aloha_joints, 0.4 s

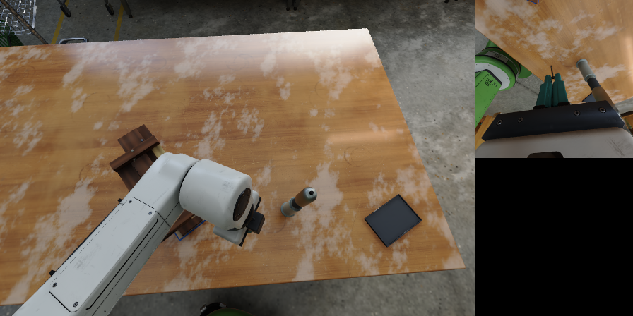R joints -111 73 113 114 -78 -77 88, 545 210 197, -1 -22 -98, 100 -8 1, 6. Torso joints 568. Base. Head 20 68. Camera 495 215 703, 35 13 -93, 34 -94 0
[-1.937, 1.277, 1.964, 1.995, -1.356, -1.342, 1.538, 0.06, 0.568, 0.000, 0.000, 0.000, 0.349, 1.188]

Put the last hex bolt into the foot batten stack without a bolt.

[-2.026, 1.251, 1.929, 1.880, -1.550, -1.364, 1.650, 0.00, 0.568, 0.000, 0.000, 0.000, 0.349, 1.188]
